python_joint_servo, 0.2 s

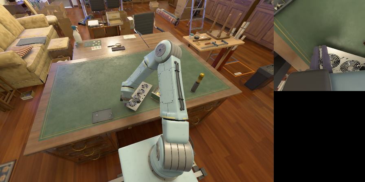R joints 21 57 41 120 -83 29 -4, 495 103 800, 5 16 -99, 96 -29 0, 6. Torso joints 540. Base. Camera 13 161 1523, 62 -20 -76, -30 -95 0
arm.servo_j([0.374, 0.993, 0.720, 2.100, -1.451, 0.505, -0.066])
arm.gripper.move(0.006)
torso.move(0.540)
base.move(0.000, 0.000, 0.000)

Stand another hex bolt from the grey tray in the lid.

arm.servo_j([0.373, 0.994, 0.719, 2.100, -1.452, 0.503, -0.065])
arm.gripper.move(0.000)
